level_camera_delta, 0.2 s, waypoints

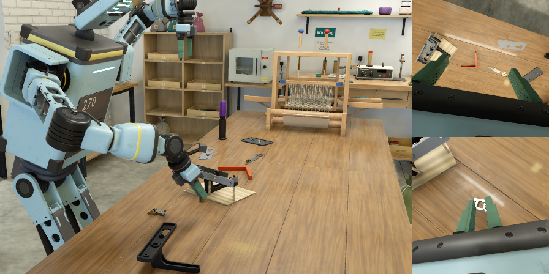R -11 541 1417, 47 83 29, 53 -1 -85, 19. L -83 143 1974, 0 100 0, 24 0 97, 110. Base. Camera 637, 0 24 97, 100 -1 0

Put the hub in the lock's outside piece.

R504481548499480502481 L500500500500500500500 B500500500
